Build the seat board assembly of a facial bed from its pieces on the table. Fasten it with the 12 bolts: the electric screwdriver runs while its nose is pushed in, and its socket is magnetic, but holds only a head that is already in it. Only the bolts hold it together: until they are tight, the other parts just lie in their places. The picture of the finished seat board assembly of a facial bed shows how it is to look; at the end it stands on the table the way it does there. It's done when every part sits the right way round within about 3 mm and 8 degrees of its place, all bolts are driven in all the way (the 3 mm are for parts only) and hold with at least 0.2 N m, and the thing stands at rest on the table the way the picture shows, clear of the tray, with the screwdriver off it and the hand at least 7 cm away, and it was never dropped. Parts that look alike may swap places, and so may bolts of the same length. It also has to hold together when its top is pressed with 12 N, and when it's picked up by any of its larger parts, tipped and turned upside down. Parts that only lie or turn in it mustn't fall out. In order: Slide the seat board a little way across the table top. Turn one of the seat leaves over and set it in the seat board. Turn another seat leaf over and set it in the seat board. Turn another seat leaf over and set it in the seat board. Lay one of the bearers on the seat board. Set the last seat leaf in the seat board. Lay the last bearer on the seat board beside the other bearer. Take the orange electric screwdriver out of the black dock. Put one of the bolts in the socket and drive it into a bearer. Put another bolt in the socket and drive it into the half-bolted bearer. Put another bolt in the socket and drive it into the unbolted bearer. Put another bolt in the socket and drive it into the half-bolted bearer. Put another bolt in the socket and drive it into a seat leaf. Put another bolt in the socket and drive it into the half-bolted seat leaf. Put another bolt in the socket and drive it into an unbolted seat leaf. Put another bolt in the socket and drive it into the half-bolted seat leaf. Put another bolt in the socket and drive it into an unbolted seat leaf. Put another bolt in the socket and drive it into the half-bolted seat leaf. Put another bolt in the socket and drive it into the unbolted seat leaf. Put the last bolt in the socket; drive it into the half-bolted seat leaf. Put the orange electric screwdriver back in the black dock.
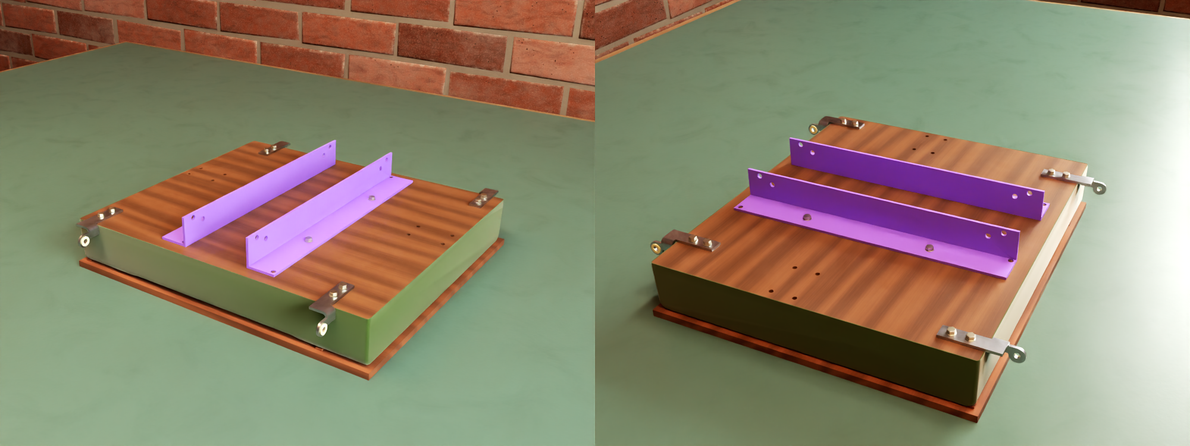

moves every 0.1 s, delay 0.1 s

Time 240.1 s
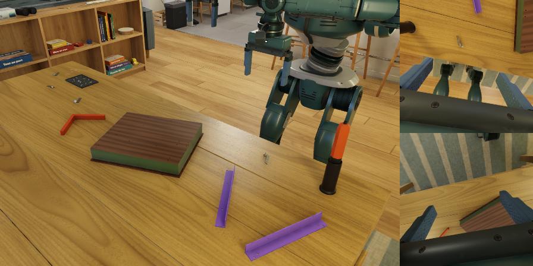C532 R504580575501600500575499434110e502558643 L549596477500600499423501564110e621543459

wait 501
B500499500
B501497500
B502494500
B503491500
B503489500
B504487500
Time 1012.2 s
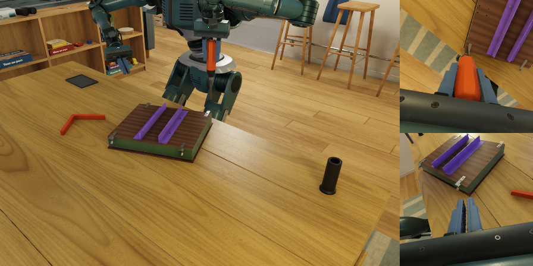C532 R425631578542550424412501452005e376588689 L512599526500600498402501521030e585560531

B500528500
B500531500
B499534500
B499536500
B500536500
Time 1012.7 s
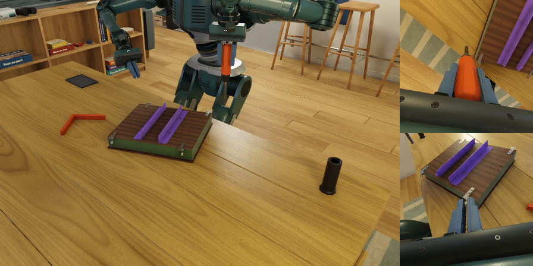C532 R438631568542550424412501452005e388588679 L525599515500600498402500521030e597560520

B500536500
B500536500
B500536500
B500534500
B500532499
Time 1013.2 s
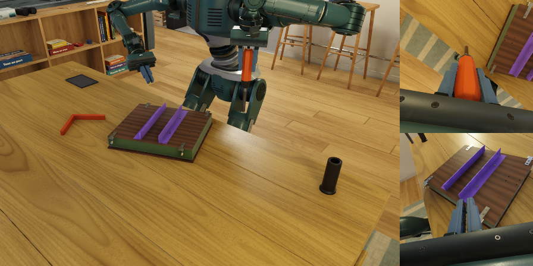C532 R454631555542550424412500452005e403588666 L541599502500600499402500521030e612560507

B500529499
B500525500
B499522500
B499518500
B500513500
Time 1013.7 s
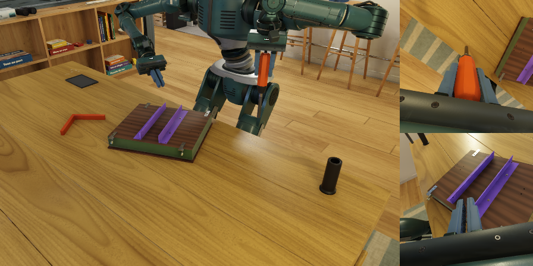C532 R464631546542551424412500452005e415588656 L551599492500600499402500521030e624560497

B500508500
hold
hold
hold
hold
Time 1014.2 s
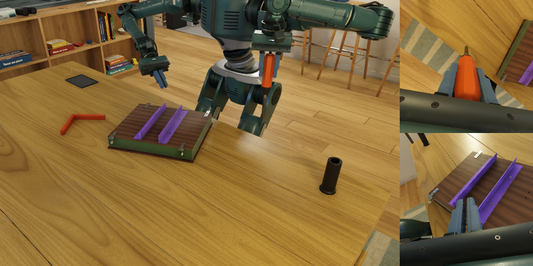C532 R467631544542550424412500452005e418588654 L554599491500600498402500521030e627560495

hold
hold
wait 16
L502498498500499500500
L506494493500497500500
L512490486500494500500
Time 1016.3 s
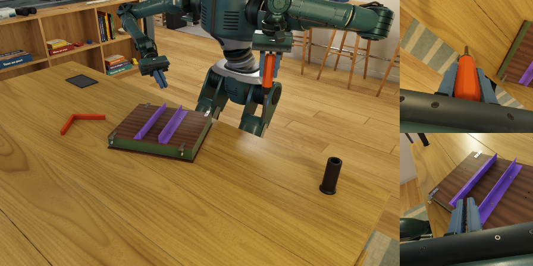C532 R467631544542550424412500452005e418588654 L554599490500600499402500520030e627560495

L520485476500491500500
L526484468500488500500
L530484464500486500500
L531485462499485500500
L530489462499485499500
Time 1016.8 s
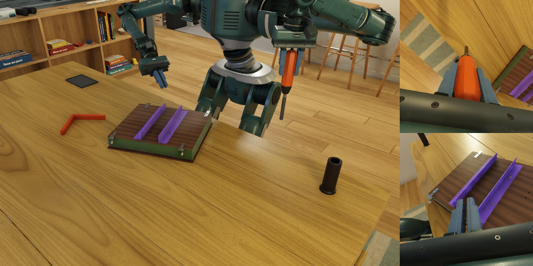C532 R467631544542550424412500452005e418588654 L567591474500600499400500499030e631565499

L530493462500485499500
L532497462500485500500
L533501461499485500500
L533505461499484499500
L532509462500485499500
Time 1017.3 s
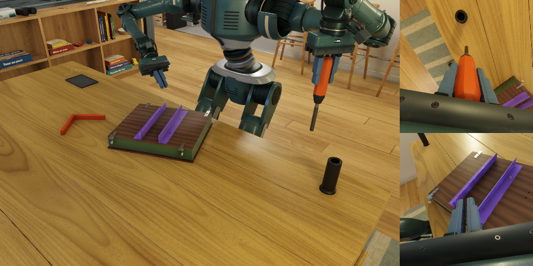C532 R467631544542550424412500452005e418588654 L584590454500600499404500471030e632567501

L530512464499486500500
L526513468499487500500
L519511476499490499500
L511507485499494499500
L505502493
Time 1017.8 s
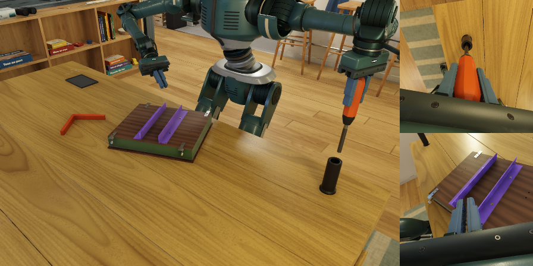C532 R467631544542551424412500452005e418588654 L598596437501600499414500450030e631566499

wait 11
L500499500
hold
hold
hold
hold
L499502501
L498507502
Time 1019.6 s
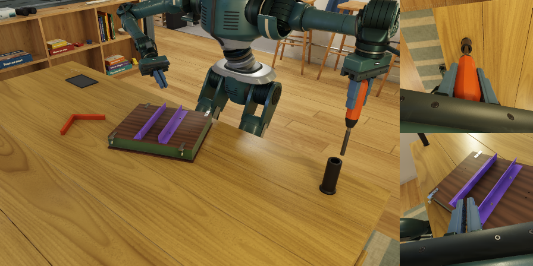C532 R467631544542550424412500452005e418588654 L598596436501600499414500449030e631565499

L496514503
L495519504
L496524503
L497528502500501500500
L498531501
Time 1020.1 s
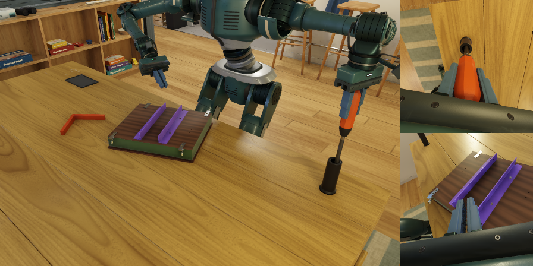C532 R467631544542550424412500452005e418588654 L597605438501600499414500449030e633567501

L499532500
L500529500
L500525500
L500518500
L500511500
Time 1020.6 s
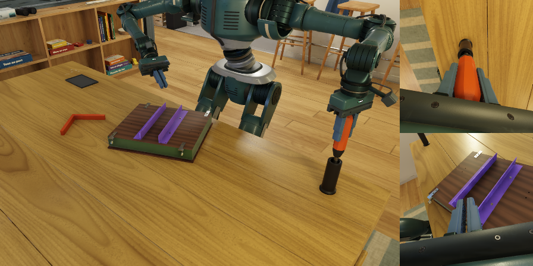C532 R467631544542551424412500452005e418588654 L596622438501600499414501450030e634568502

L500507500
L500506500
L501507500
L501509500
L501511500
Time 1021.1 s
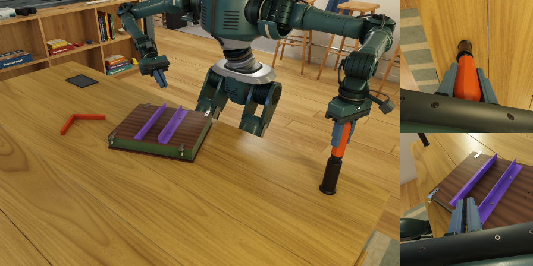C532 R466631544542550424412500452005e418588654 L596626438501600498414500450030e634568502

L501512500
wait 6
L501511499
L501507500
L501500500
L501489500
